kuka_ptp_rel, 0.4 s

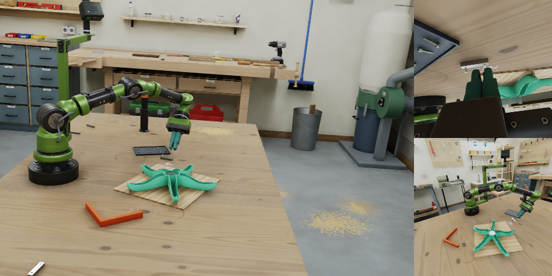R joints -39 70 15 42 -82 134 -77, 400 277 49, -15 -63 -76, 97 -23 0, 6. Camera 527 -1404 626, 1 95 -30, 100 2 7

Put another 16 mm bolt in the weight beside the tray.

PTP_REL {A1 -2.58, A2 6.27, A3 -5.59, A4 -9.04, A5 -3.59, A6 8.59, A7 -8.68}
GRIP(0.0)
